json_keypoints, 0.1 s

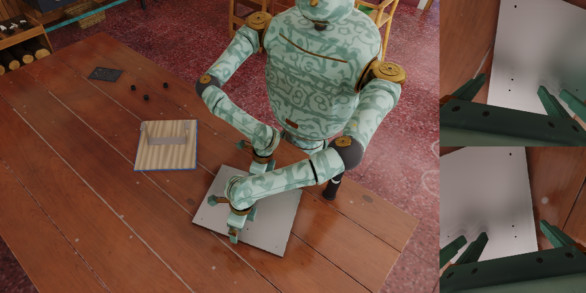R 450 65 39, 9 3 -100, -93 -36 -9, 110. L 613 126 38, -9 -3 -100, -93 -34 10, 110. Base. Camera 1029 434 972, -49 -46 -74, -68 73 -1
{"right": {"points": [439.1, 60.9, 158.5, 510.1, 87.7, 45.1, 389.2, 41.3, 33.0]}, "left": {"points": [624.3, 130.3, 157.1, 552.5, 103.7, 44.1, 673.8, 148.5, 31.2]}, "base": [0.0, 0.0, 0.000]}

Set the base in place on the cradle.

{"right": {"points": [441.7, 61.5, 145.9, 512.8, 88.3, 32.6, 391.9, 42.0, 20.3]}, "left": {"points": [621.9, 127.6, 144.4, 550.1, 100.9, 31.4, 671.4, 145.9, 18.6]}}
